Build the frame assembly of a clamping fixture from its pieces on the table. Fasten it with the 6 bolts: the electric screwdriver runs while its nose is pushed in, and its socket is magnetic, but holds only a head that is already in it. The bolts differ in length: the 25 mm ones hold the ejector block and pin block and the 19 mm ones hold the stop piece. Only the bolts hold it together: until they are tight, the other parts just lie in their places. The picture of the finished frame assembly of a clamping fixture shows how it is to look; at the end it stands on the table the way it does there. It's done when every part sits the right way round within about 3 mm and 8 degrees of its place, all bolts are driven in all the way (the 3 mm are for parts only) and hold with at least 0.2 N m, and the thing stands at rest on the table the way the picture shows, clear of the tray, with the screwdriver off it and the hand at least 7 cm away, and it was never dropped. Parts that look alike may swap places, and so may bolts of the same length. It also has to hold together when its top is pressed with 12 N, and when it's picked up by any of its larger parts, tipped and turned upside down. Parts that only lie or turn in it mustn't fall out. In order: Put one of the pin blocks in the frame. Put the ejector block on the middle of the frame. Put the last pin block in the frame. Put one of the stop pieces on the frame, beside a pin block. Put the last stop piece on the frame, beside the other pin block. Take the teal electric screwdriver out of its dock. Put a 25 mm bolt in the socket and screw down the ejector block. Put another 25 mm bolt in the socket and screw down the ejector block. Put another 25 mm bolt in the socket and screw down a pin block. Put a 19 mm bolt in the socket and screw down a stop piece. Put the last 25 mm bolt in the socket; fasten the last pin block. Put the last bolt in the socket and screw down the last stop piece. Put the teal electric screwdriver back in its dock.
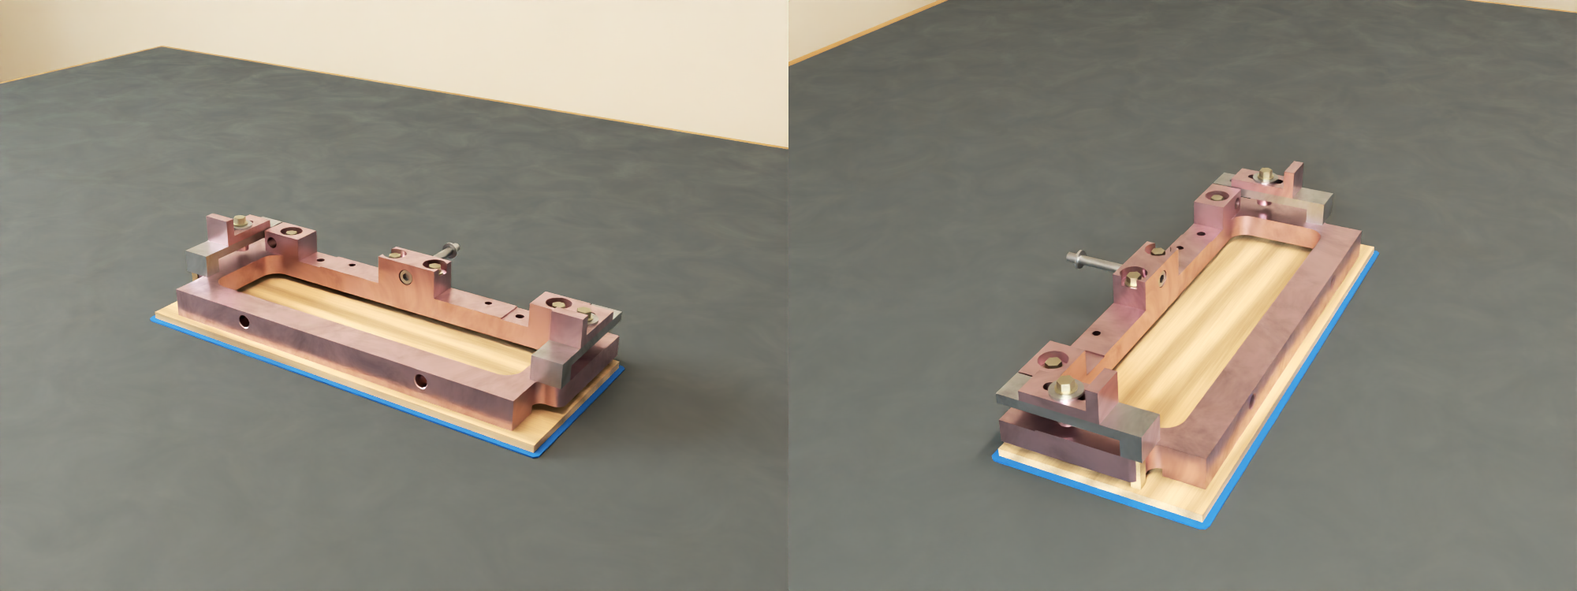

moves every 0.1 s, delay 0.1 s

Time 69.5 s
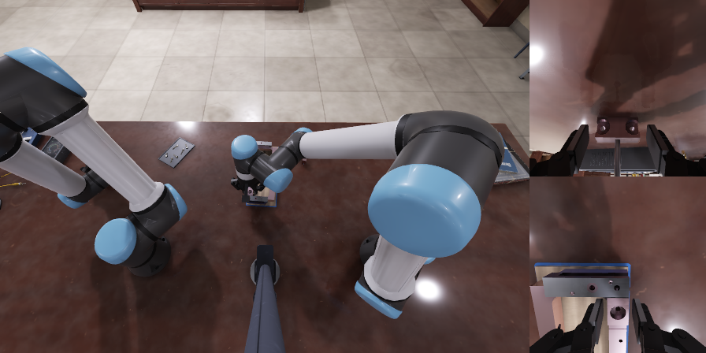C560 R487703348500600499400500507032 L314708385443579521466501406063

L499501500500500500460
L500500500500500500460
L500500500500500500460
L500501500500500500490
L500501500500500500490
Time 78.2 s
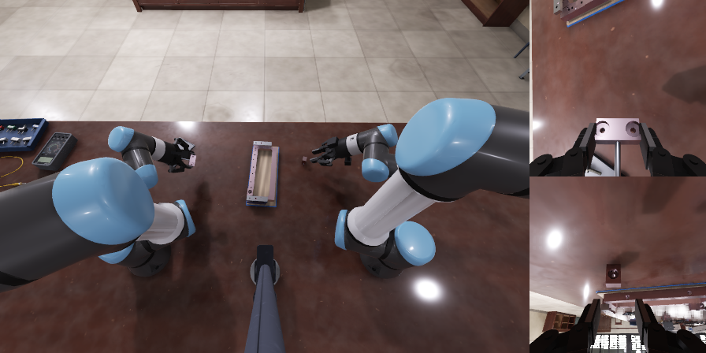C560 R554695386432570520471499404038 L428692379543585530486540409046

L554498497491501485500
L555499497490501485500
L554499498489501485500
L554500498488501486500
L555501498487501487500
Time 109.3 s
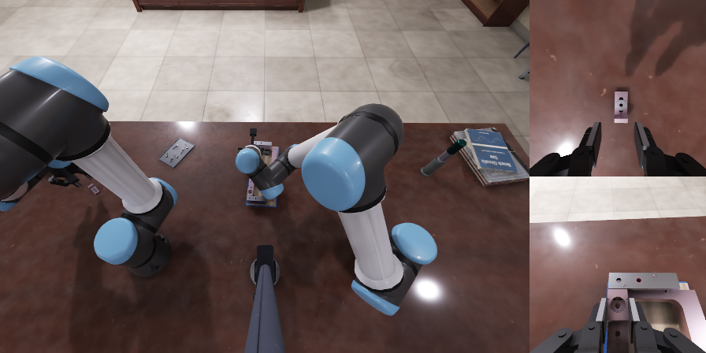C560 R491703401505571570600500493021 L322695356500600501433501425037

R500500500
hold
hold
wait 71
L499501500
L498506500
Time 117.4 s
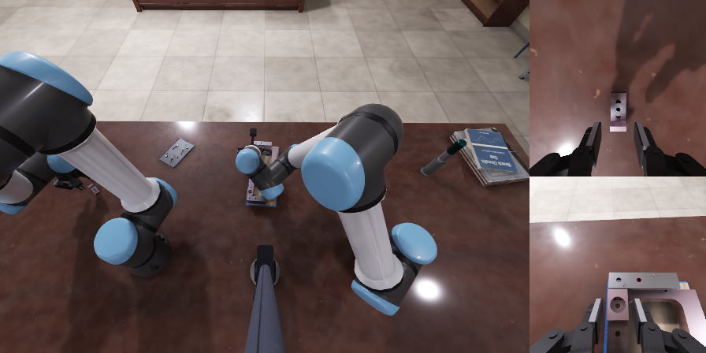C560 R491703401505571570600500493033 L320704357500600500433501426037

L500515500
L500509500
L500504500
L500501500500500501463
hold
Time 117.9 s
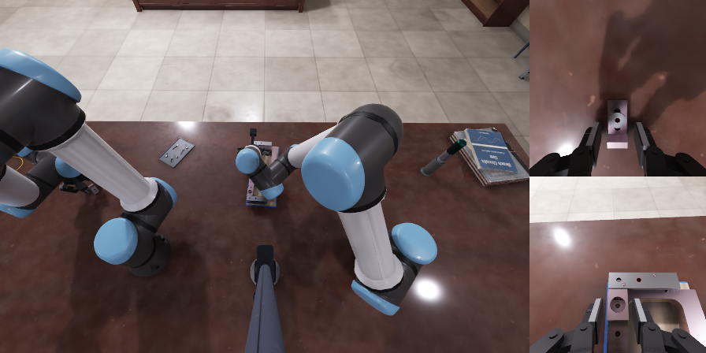C560 R491703401505571570600500493033 L320710357500600501433501426037

hold
hold
hold
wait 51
R500498499 L501497500
R500494497 L502493500500501500500
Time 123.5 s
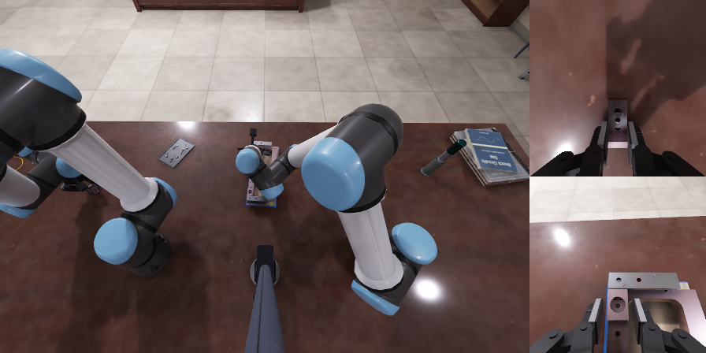C560 R491703401505571570600500493033 L320710357500600501433500426019

R502489494499501501500 L507488499500504500500
R505485492499502501500 L516486499500507499500
R515485493498506502500 L527486498500511500500
R528486497496511504500 L538489496500516500500
R539491501494515507500 L546493495500519500500
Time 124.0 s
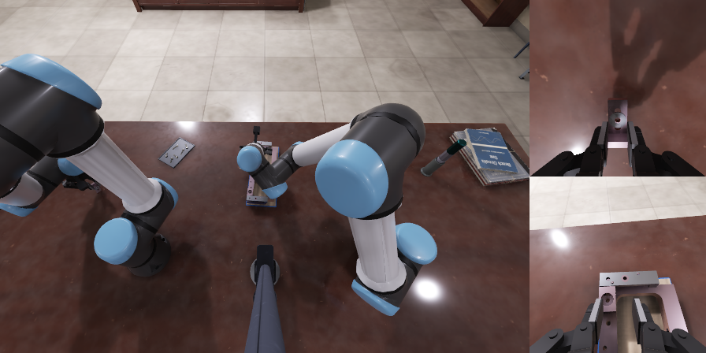C560 R494697398506572569599502489033 L327704356500600501425500433019

R547494504494519508500 L551496495500520499500
R552497506493521508500 L552496495499521499500
R553498506493522509500 L553495496499521499500
R553498505494523509500 L551495497500521499500
R554498505494523509504 L550496496500521499500
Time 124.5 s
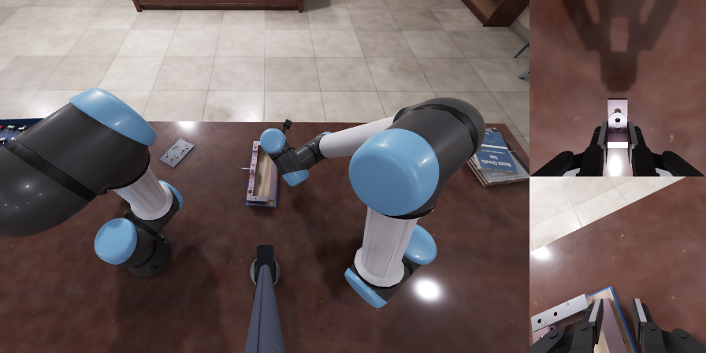C560 R522694400517582555586515451033 L357701353499600501405500469019

R554499505494523509500 L550496494500521499500
R554499506494524509500 L552496494500521499500
R554497507495525509500 L553495495500521499500
R554496507495525508500 L552495496499521499500
R553497507495524508500 L552494496499521499500
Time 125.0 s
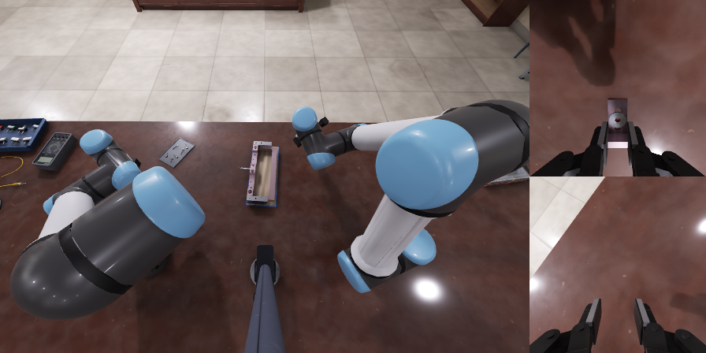C560 R548693402522589539557521421037 L382699351500600501400500504019

R552498506496524508500 L553495495500522499500
R553499506496525509500 L553497495500522499500
R554499507496525509500 L553498496500521498500
R556498507496526508500 L554497496500521498500
R556498507497526508500 L554497495500521499500
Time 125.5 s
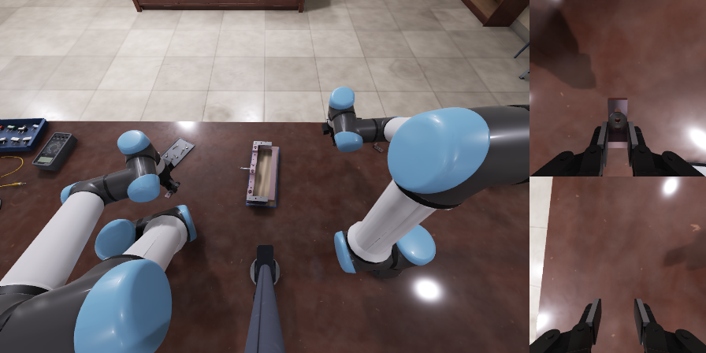C560 R580692406520596520507519402037 L413696348500600501411500546019

R555497506497526508500 L554496495500521499500
R553497505497527508500 L555496495500522499500
R552496504497527508500 L554496496500522499500
R551495504497526508500 L553496496499521498500
R551496505497526508500 L553495497499521498500
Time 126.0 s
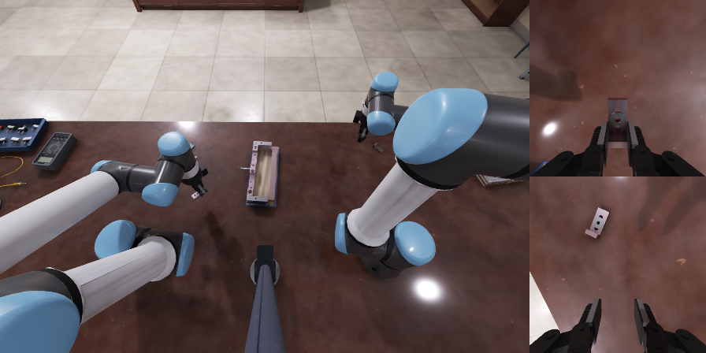C560 R609690409511599507456511411037 L442694345500600501437499577019

R550499506497525507500 L553495497500521498500
R544504505498522506500 L554496497500521499500
R533510504498516505500 L555496496500521499500
R519513503499509502500 L554496496500521498500
R508513502500504501500 L554497495499522498500
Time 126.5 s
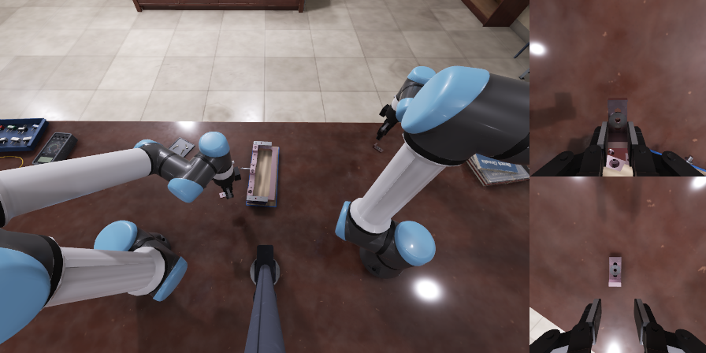C560 R632692412500600500425500434037 L470692342500600500471500596019

R501508501500501500500 L550498495499521498500
L545500497500518498500
R500500500 L536504498500514498500
L526509499500510499500
L516510500500506499500
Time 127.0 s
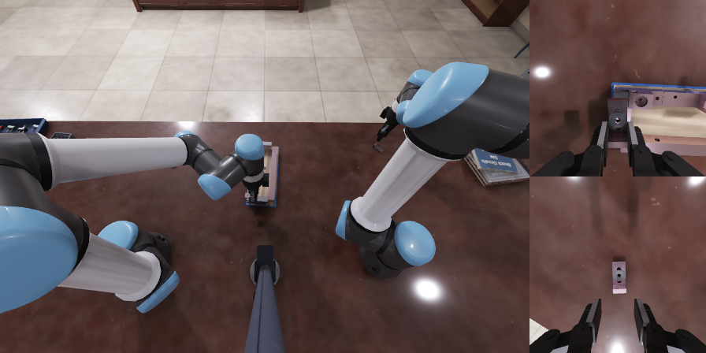C560 R632695412500600500424500435037 L493693340501600500504500600019

L507510501
L502506501
L501503500
hold
hold
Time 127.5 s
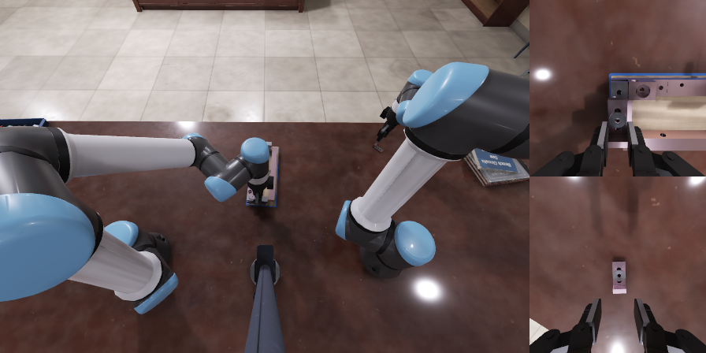C560 R632695412500600500424500435037 L496696340501600499507500600019

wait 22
L500501501
L500503501
L499505501
L499506501
L500506501
L500505500
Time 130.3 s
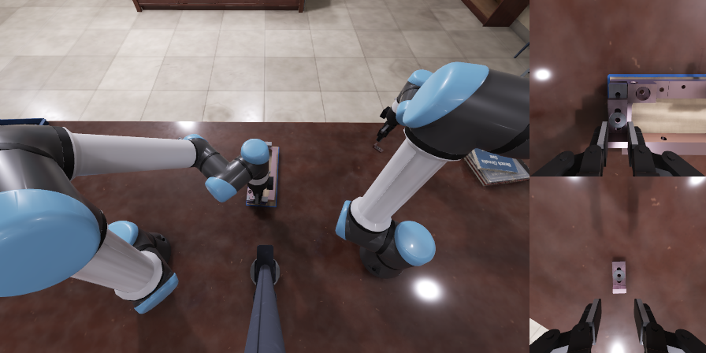C560 R632695412500600500424500435037 L496698340501600499507500600019

L500503500
hold
L500501500500500500514
L500501500500500500511
hold
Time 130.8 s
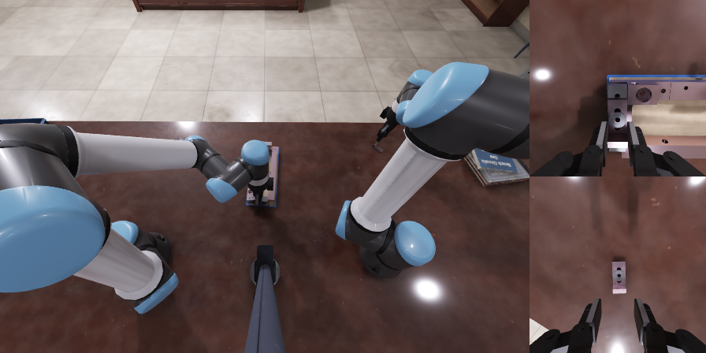C560 R632695412500600500424500435037 L496699340501600499507501600034

hold
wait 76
R500501500
R500506499
R500512498500499500500
R500519498500498500500
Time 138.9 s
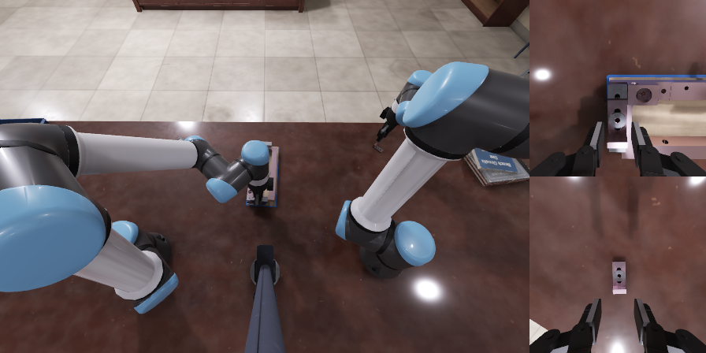C560 R632696412500600500424500435037 L496699340501600499507500600031

R500523498501498500500
R500524498
R500520499
R500515499
R500508500
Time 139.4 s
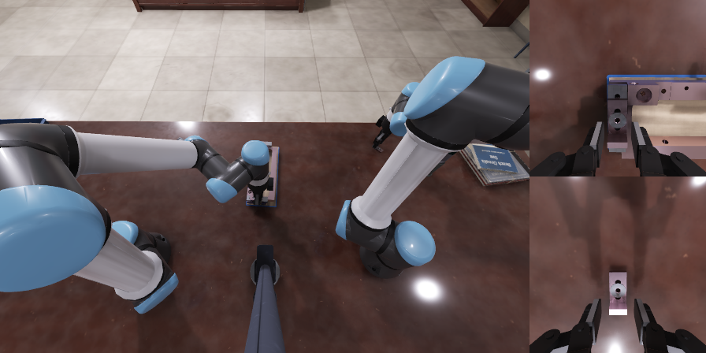C560 R632707411499600500425500433037 L496699340501600499507500600031

R500504500
R500501500500500500463
hold
hold
hold
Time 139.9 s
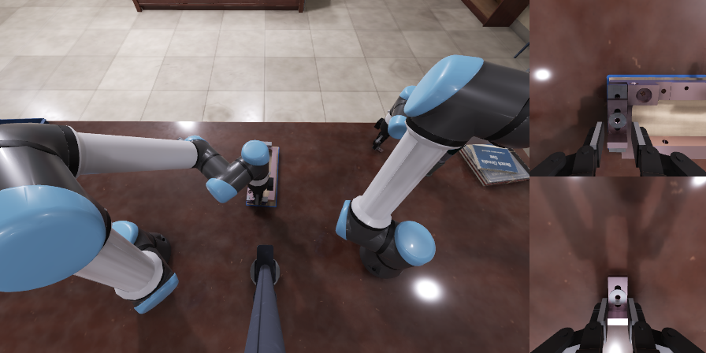C560 R632709411500600500425500433019 L496699340501600499507500600031

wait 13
R499496500 L499497500
R498491500500501500500 L499492500
R491487500500505500500 L498486502
R482485500499509500500 L496481504500498500500
R469487501499515500500 L487482510500494500500
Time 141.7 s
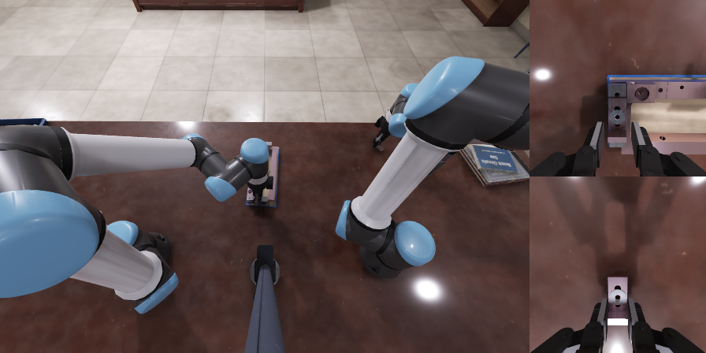C560 R631706411499600501423500436019 L496696341501600500507500600031

R458490500500521500500 L477485518500489500500
R451493499500525500500 L467491525500485500500
R448494499500527500500 L460495530500483501500
R448496499500527501500 L457498532499482501500
R448495499500527501500 L456499533500481501500
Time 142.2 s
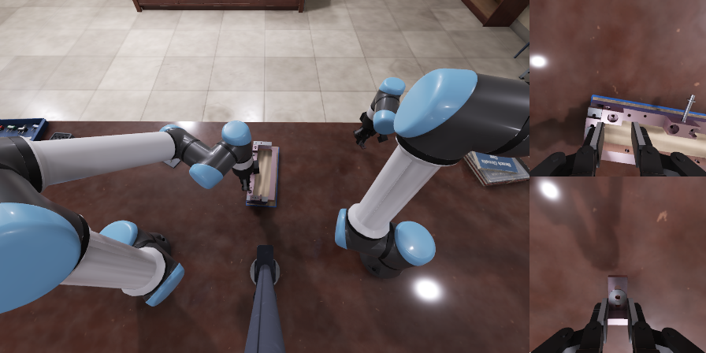C560 R608701411501600500404501471019 L482689351502600500486500599031

R447494500500528501500 L455500533500480501500
R446494500500528501500 L455499533500480501500
R447495499500527501500 L456499533500481501500
R447495499500527500500 L457499533501481501500
R448494500500527500500 L457499532501481501500
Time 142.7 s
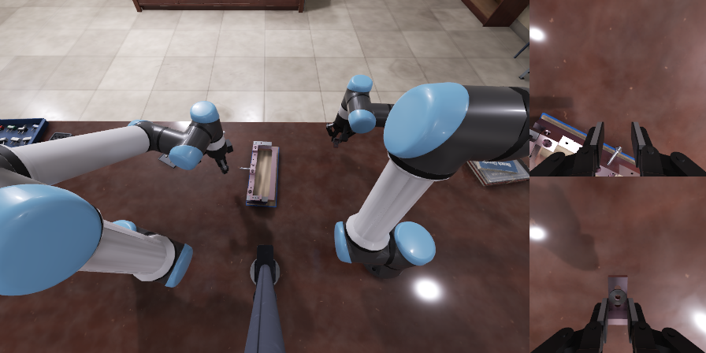C560 R580698410501600500402501522019 L458689369502600500452501587031

R447494500500528501500 L455498533500480501500
R447494500500527501500 L455498533500480501500
R447495499500527501500 L455498533500481501500
R448496499500528501500 L455499534500481501500
R449497500500528501500 L456500534500480501500
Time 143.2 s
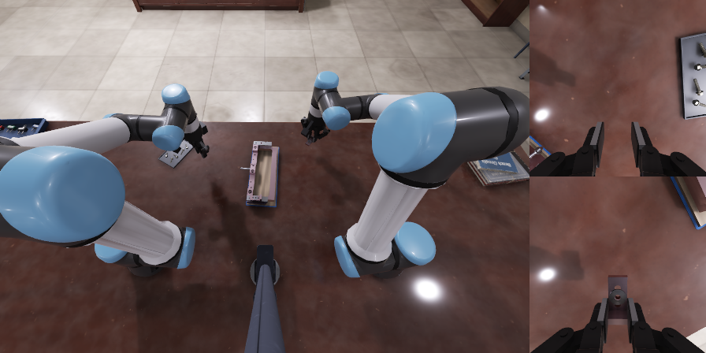C560 R551695410501600499425501567019 L434688387502600500424502565031

R449496500501527500500 L457500534500481501500
R449496499501527500500 L456500534501481501500
R448495498500527501500 L458500532501482501500
R448495498500527501500 L462501528500484501500
R451496499500526501500 L471500521500487501500
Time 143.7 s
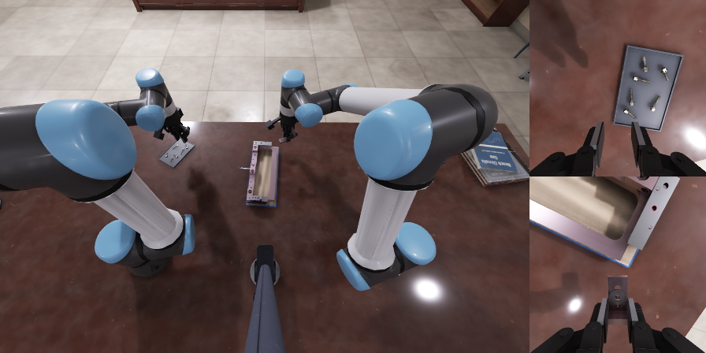C560 R526693410502600499464501593019 L412688403502600500407501536031

R455498500500524500500 L480500515500491501500
R467503500501518501500 L491499508501496501500
R478509500501512501500
R488511501500506501500
R496509500
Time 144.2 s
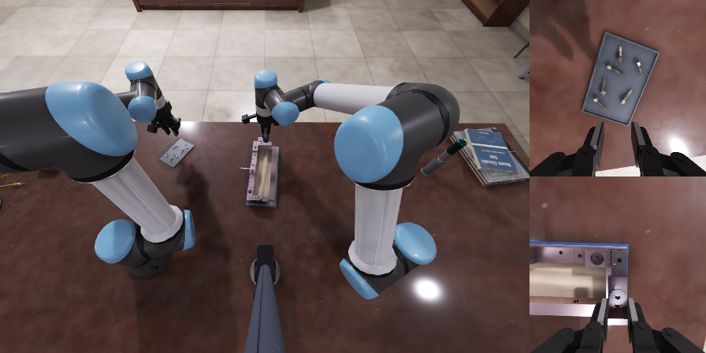C560 R502694409501600499506500600019 L401687412501600500402501520031

R500506500
R500502500
hold
hold
hold
hold
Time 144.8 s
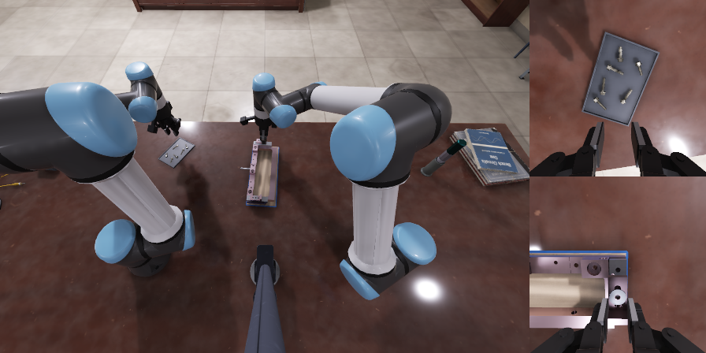C560 R501696409501600499507501600019 L401687412500600501402500520031

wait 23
R500501500
R500503500
R500505500
R500506500
R500506500
R500505500
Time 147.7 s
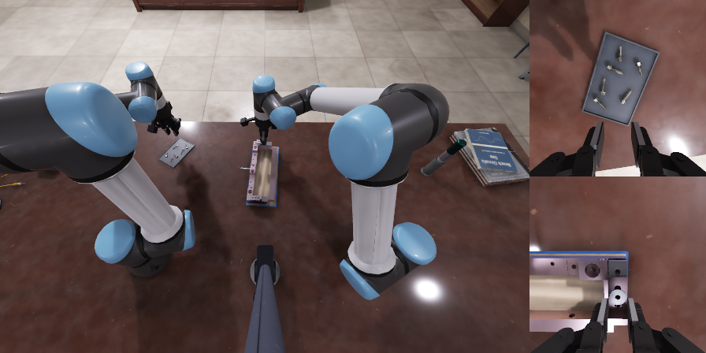C560 R501698409501600499507501600019 L401687412500600501402500520031

R500504500
hold
R500502500
R500502500500500500515
R500502500500500500511
hold
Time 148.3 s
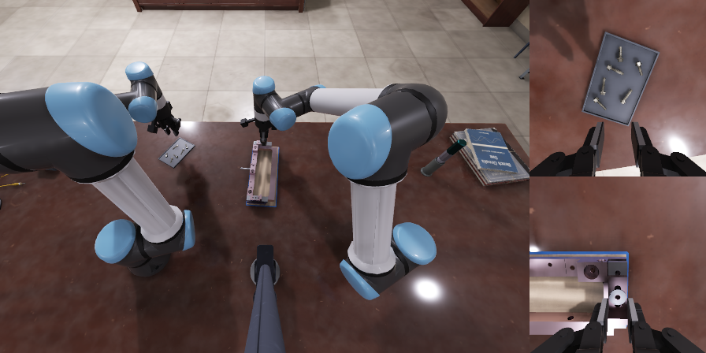C560 R501699409501600499507501600019 L401687412500600501402500520031

R500501500
hold
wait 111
R500498500 L501502500500498500500
R501495499 L502506500500493500500
R502490499 L505512500500486500500
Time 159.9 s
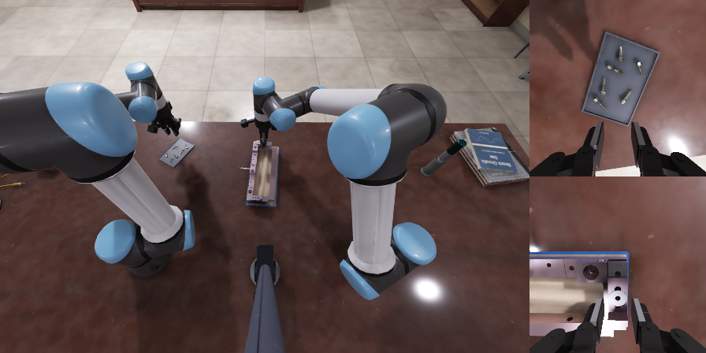C560 R501700409501600499507501600030 L401688412500600501402500519031

R503483499 L510519500500477500500
R509479498500498500500 L513524500500471500483
R519478497500496500500 L513526500500468500500
R531481495500494500500 L511523501500471500500
R542484493500491500500 L508518501501478500500
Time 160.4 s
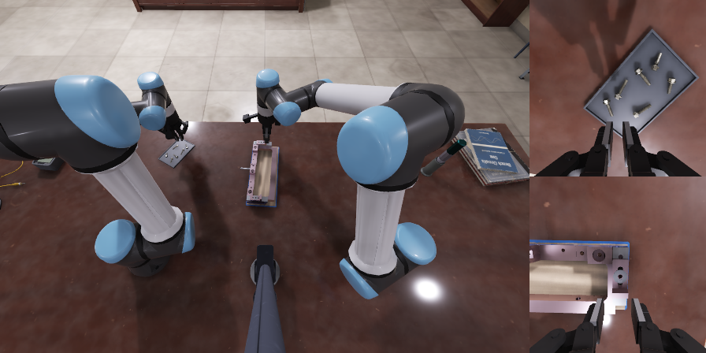C560 R504692408500600499505501600030 L406697412500600500402500482012

R549487492500490500500 L505510501501487500500
R552487491499489500500 L503504501
R552487491499489499500 L501501500500498499500
R551487491500490499500
R552487490500489499500 L500500500500500500500
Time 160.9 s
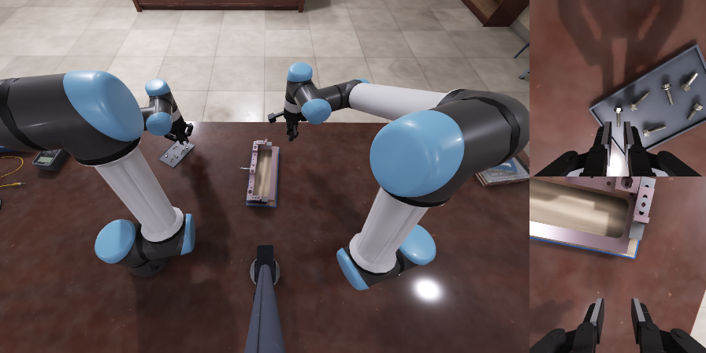C560 R528684404499600500488500599030 L409703412500600500411500455014

R551488491499489499500 L500500500
R551488492499489499500
R551488491500489500500
R552488490500490499522
R553488491500490499500
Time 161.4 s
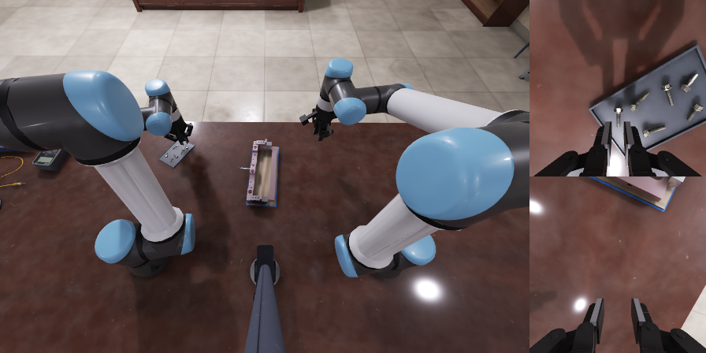C560 R558676399499600500466500594030 L409703412501600500411501454014

R553488491499489499500
R552488490499489499500
R551488490500489499500
R550487491500489499500
R550487491499490499500
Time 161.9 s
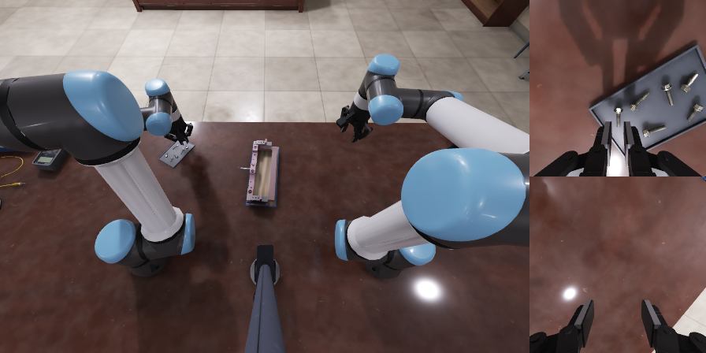C560 R586670393499600501448499585052 L409703412501600500411501454014

R551487492499490499500
R551487492500489499500
R552487491500489499500
R551488490499489499500
R552488490499489499500
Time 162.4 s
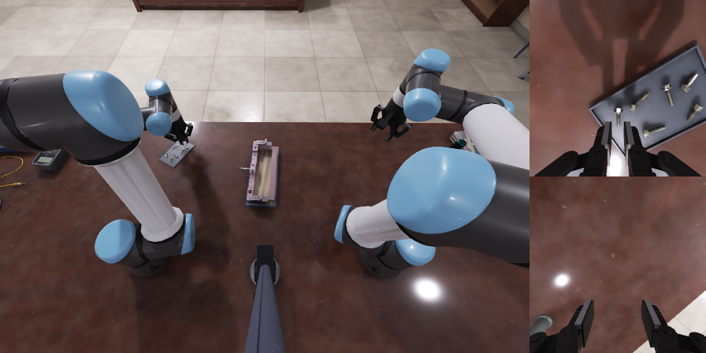C560 R613663389499600501432498573052 L409703412501600500411501454014

R552488491500490499500
R553488491500490499500
R553488492499489499500
R552488493499489499500
R552487494500490499500
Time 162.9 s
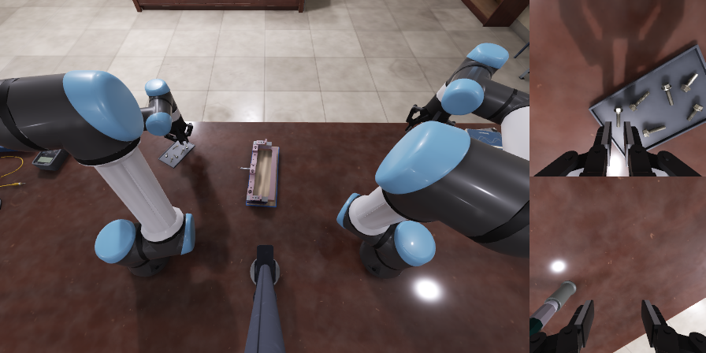C560 R641657383499600501419498558052 L409703412501600500411501454014

R551487493500490499500
R550488492499489499500
R550490492499490499500
R543495493500491499500
R532503494500493499500
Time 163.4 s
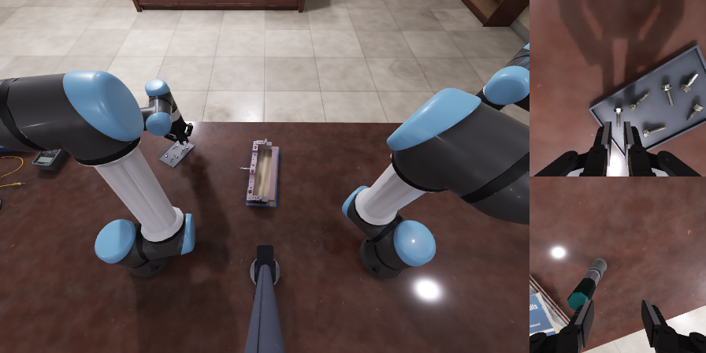C560 R669650379499600500409499541052 L409703412501600500411501454014

R522508496500496499500
R510510498500498500500
R503509499
hold
hold
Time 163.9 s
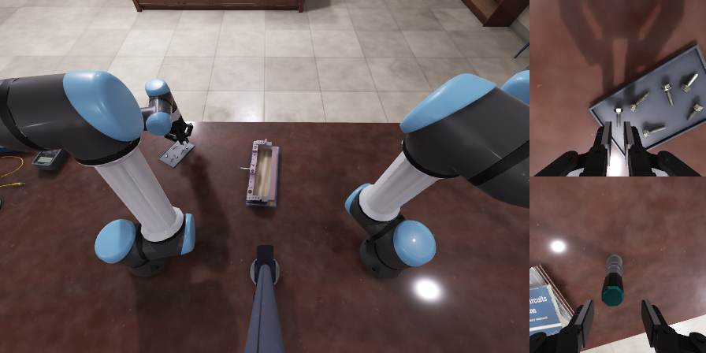C560 R679653377499600501406498534052 L409703412501600500411501454014

hold
R500500500
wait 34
R500501500
R501505500
R502510500499499499500
R503515499
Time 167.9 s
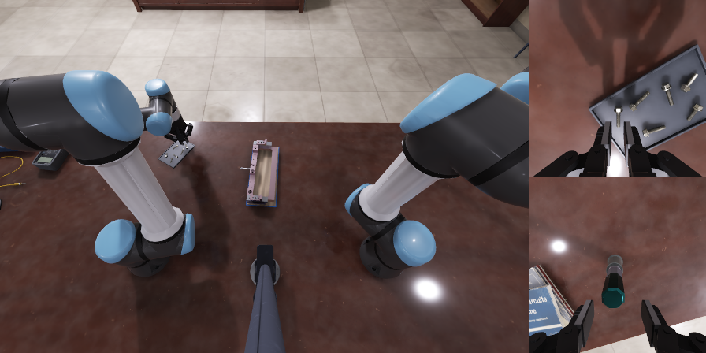C560 R679654377499600501406499534052 L409703412501600500411501454014

R502520499500499500500
R502524500500499500500
R501525500
R501522500500499499500
R500517500
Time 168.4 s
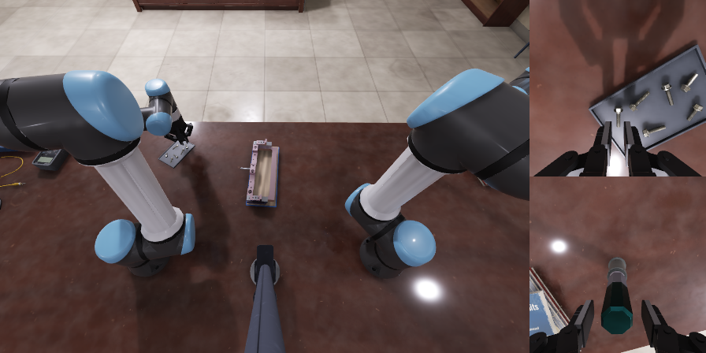C560 R680665377500600500405500532052 L409703412501600500411501454014

R500511500
R500506500
R500503500
R500501500500500500460
R500500500500500500460
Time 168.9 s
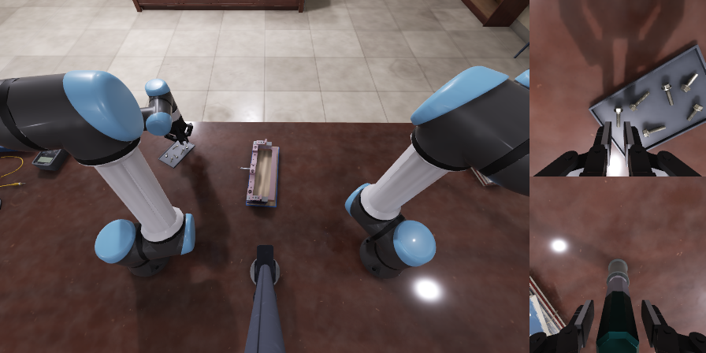C560 R680671377500600500405500532052 L409703412501600500411501454014

R500499500500500500460
R500500500500500500490
R500500500500500500490
R500500500500500500490
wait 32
L500501500
L500503500
L500505500
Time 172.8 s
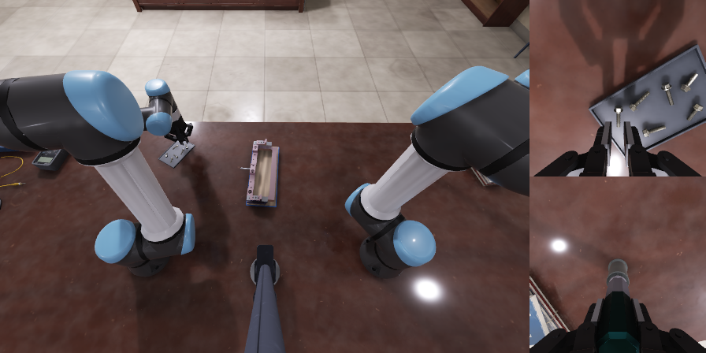C560 R680671377500600500405500532029 L409703412501600500411501454014

L499507500
L499509499
L500510499501499500500
L500508499
L500505500
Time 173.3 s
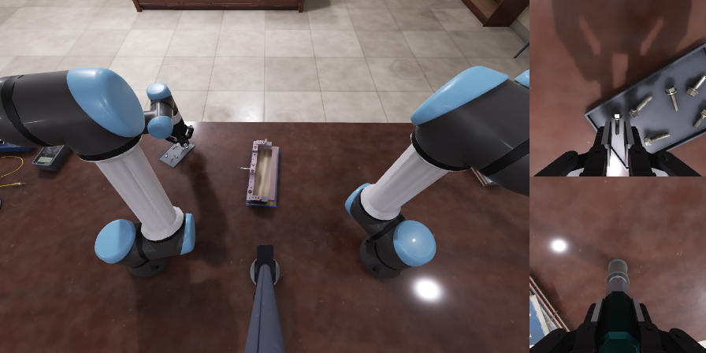C560 R680671377500600500405500532029 L409708412501600501411501454014

L500503501
hold
L500500500500500500487
hold
hold
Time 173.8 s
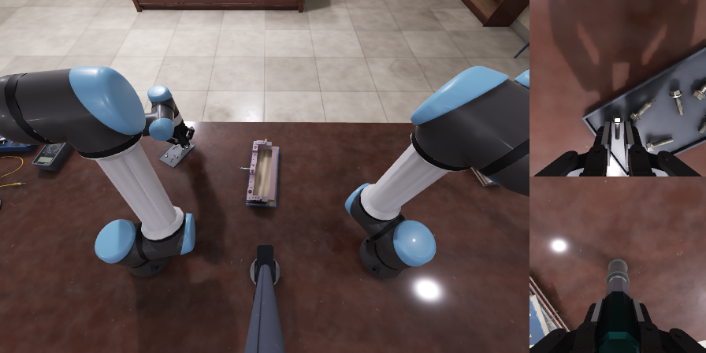C560 R680671377500600500405500532029 L409709412501600501412501453013

hold
hold
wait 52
L500499500
R500497500 L500496500
R500493500 L501492500
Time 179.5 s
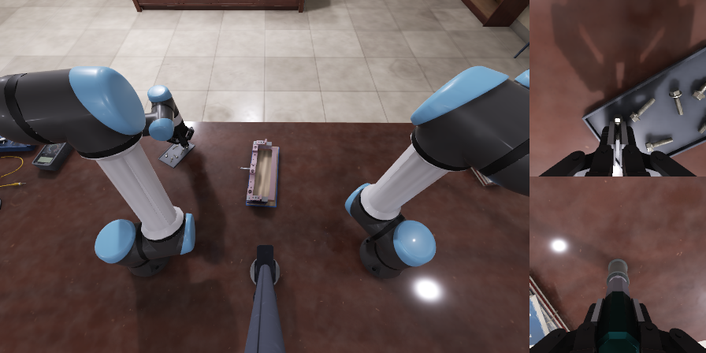C560 R680671377500600500405500532029 L409709412501600501412501453004

R501484500 L505487497499497497500
R501474500 L510483494497493493500
R500463500 L517481489495488488500
R498457501 L524480484492482483500
R495455500 L531480480490478479500
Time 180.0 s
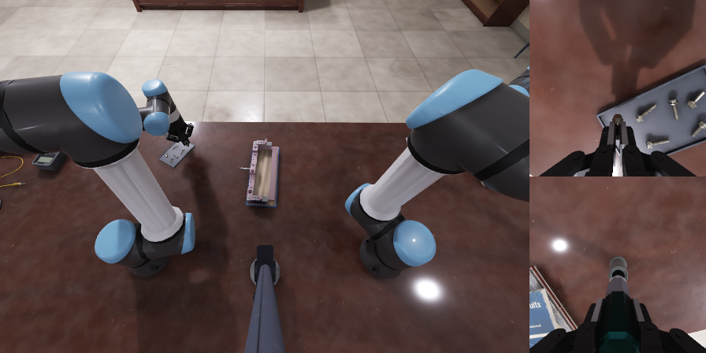C560 R680661377500600500405500532029 L413702409510599498417507445004

R490456500501500501500 L534481478489476477500
R480460501502499501500 L536482478488475477500
R470465502502499500500 L536481478486474476500
R461472503502499500500 L534481479485475477500
R455476503503498501500 L532482480485476477500
